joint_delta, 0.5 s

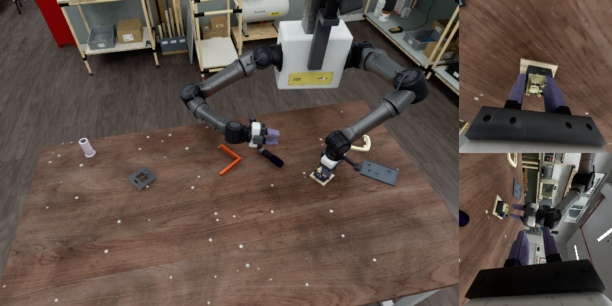R joints 36 66 -42 116 146 -47 -1, 440 -205 949, 7 99 -13, -26 14 96, 27. L joints 106 10 -126 90 -69 62 110, 519 26 827, -5 5 -100, 65 -75 -7, 35. Torso joints 218. Base. Camera 1288 -386 1824, -66 -1 -75, 1 100 -2

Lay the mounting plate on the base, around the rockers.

R495626501447466438576500 L518506511506513517496500 B500500500
